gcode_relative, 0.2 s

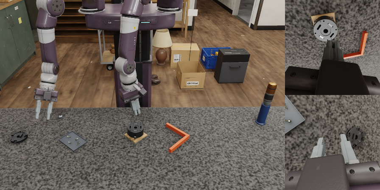R 397 -405 96, 54 -16 -82, 33 -86 38, 36. L 422 21 137, -1 18 -98, -41 90 17, 4. Base. Camera 1277 28 748, -85 2 -53, 2 100 0

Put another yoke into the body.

T1 G91 G1 X-46.6 Y-3.1 Z-6.9 A1.8 B11.0 C-4.5 S36.0
T2 G91 G1 X1.4 Y7.7 Z-7.7 A0.7 B2.3 C-12.7 S0.0
